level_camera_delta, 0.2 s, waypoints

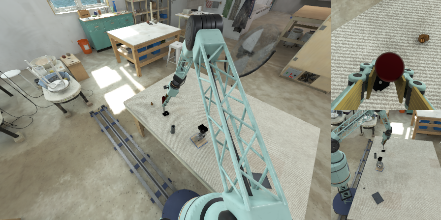R -13 856 805, -38 92 1, 1 0 100, 34. Base. Head 12 50. Camera 1014, 0 77 64, 100 0 0

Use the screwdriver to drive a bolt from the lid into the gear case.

R500501500500500500486
